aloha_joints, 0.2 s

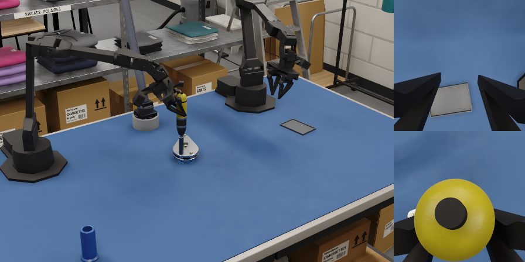R joints 60 7 95 1 46 -2, 310 -40 187, 26 47 -84, 87 -49 0, 33. L joints 12 -18 124 11 72 -88, 306 382 148, 0 -18 -98, -99 11 -2, 40. Camera 1790 -1032 1016, -73 52 -45, 58 82 1
[0.204, -0.320, 2.170, 0.187, 1.257, -1.538, 0.61, 1.040, 0.118, 1.653, 0.016, 0.807, -0.029, 0.50]

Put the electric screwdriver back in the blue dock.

[0.204, -0.320, 2.170, 0.187, 1.257, -1.538, 0.61, 1.040, 0.115, 1.633, 0.015, 0.831, -0.029, 0.43]
